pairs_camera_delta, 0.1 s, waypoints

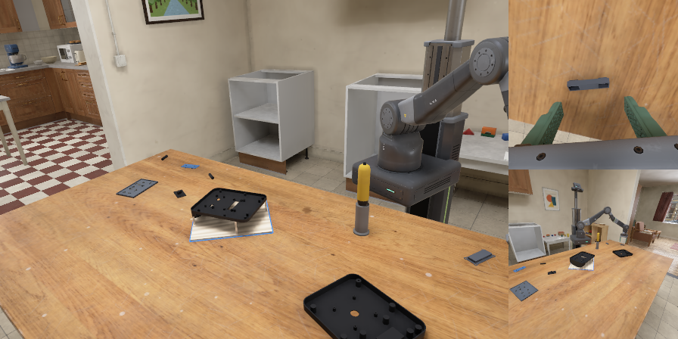R 579 272 687, 8 91 40, 33 -40 85, 78. Base. Camera 630, -8 -91 -40

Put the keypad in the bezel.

position x=+0 y=+2 z=+1 rotation rx=-0.1 ry=-0.2 rz=-0.1 | base forward=+1 left=+0 turn_left=+0.0
